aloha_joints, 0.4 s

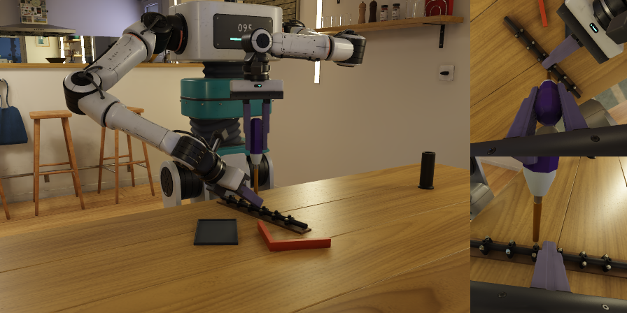R joints 41 52 -74 91 -61 52 -92, 371 -104 38, -13 79 -60, 99 17 0, 0. L joints 81 -2 -88 95 -99 94 71, 343 -89 179, 1 0 -100, -42 -91 0, 31. Torso joints 407. Base. Camera 1261 -707 379, -84 51 -20, 52 86 0
[1.409, -0.034, -1.528, 1.653, -1.732, 1.632, 1.240, 0.24, 0.711, 0.907, -1.293, 1.586, -1.062, 0.905, -1.597, 0.00, 0.407, 0.000, 0.000, 0.000]

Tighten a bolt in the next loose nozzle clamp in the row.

[1.407, -0.048, -1.530, 1.626, -1.734, 1.627, 1.226, 0.00, 0.711, 0.902, -1.303, 1.581, -1.078, 0.900, -1.590, 0.00, 0.406, 0.000, 0.000, 0.000]
